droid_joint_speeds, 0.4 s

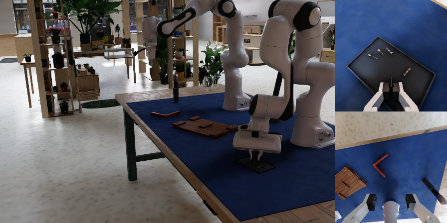R joints 0 -1 -10 120 0 61 0, 591 -454 330, 0 0 -100, -17 -99 0, 50. L joints -33 21 21 157 -136 46 -11, 408 469 19, 44 54 -72, 78 -63 0, 6. Camera 1181 1678 610, -30 -92 -26, -95 32 -3

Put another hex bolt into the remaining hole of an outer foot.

[0.00, 0.00, 0.00, 0.00, 0.00, 0.00, 0.00, 0.37, -0.01, -0.14, 0.01, 0.04, 0.05, -0.09, -0.04, 1.00]
